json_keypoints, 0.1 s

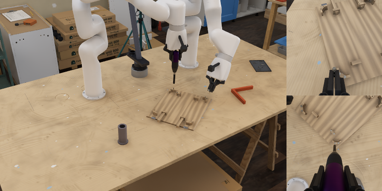R 283 46 226, 0 1 -100, -23 -97 -1, 35. L 462 153 94, 15 -55 -82, -97 -26 0, 2. Camera 1516 -924 983, -71 45 -54, 53 85 0
{"right": {"points": [282.7, 44.7, 346.3, 288.9, 72.9, 226.7, 276.3, 19.6, 226.0]}, "left": {"points": [443.7, 219.4, 192.6, 451.3, 150.1, 94.2, 472.4, 155.8, 94.3]}}

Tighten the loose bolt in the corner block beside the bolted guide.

{"right": {"points": [282.1, 43.9, 339.8, 284.5, 55.4, 219.9, 279.7, 35.5, 219.6]}, "left": {"points": [443.6, 219.1, 192.6, 452.2, 150.1, 94.3, 471.5, 155.3, 94.4]}}
